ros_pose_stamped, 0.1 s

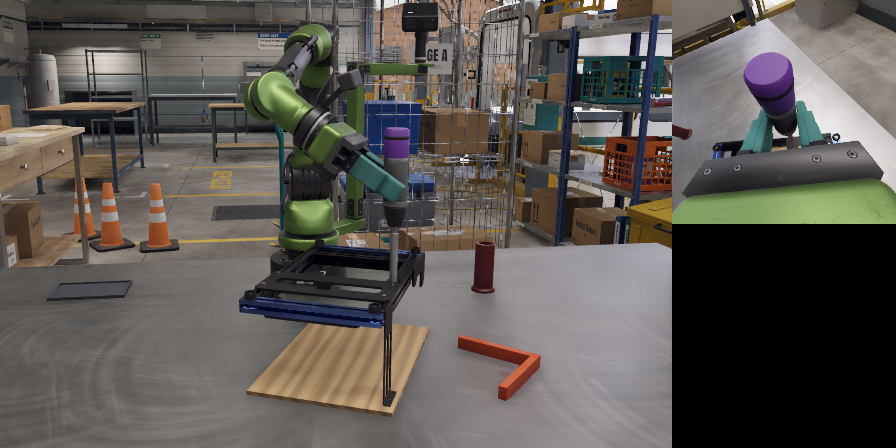R 405 -308 282, 78 30 -55, 37 -93 3, 35. Camera 859 -1052 431, -58 78 -22, 80 60 0
pose: {position: {x: 0.4052, y: -0.3076, z: 0.2822}, orientation: {x: -0.864, y: -0.174, z: -0.466, w: 0.078}}
gripper: {position: 0.0349}

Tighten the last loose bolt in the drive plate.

pose: {position: {x: 0.4047, y: -0.3068, z: 0.2752}, orientation: {x: -0.865, y: -0.173, z: -0.464, w: 0.081}}
gripper: {position: 0.0263}
